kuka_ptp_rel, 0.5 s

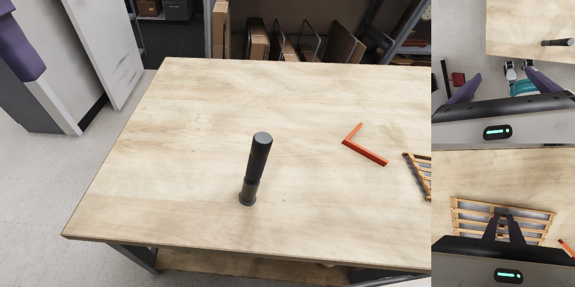R joints 77 97 -90 58 99 -79 -16, 247 -757 37, 2 0 -100, 41 91 0, 27. L joints 141 40 -91 97 136 -115 67, 325 184 415, 0 1 -100, 0 -100 -1, 128. Torso joints 278. Base. Camera 148 -13 485, 66 -11 -74, -16 -99 0

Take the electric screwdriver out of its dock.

R: PTP_REL {A1 1.08, A2 0.66, A3 3.96, A4 0.59, A5 -2.84, A6 -4.21, A7 0.47}
R: GRIP(29.6)
